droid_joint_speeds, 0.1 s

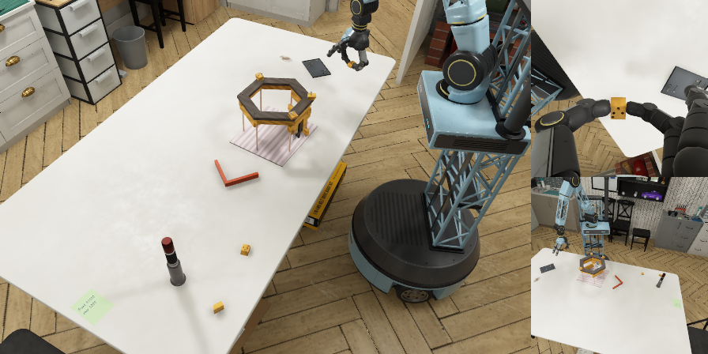R joints 35 24 -9 132 8 22 -2, 418 -330 148, 4 -5 -100, 67 -74 6, 21, tips 0 -25 158, 30 111 168, 0 19 160, -30 111 168. Torso joints 505. Base. Camera 581 1306 1154, 9 -67 -73, -99 -13 0

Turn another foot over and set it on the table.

[-0.42, -0.19, 0.04, 0.06, -0.14, 0.12, 0.17, 0.96, 0.000, 0.000, 0.000, 0.000, 0.000, 0.000, 0.000, 0.000, 0.000, 0.000, 0.000, 0.000, 0.000, 0.000, 0.000, 0.00]
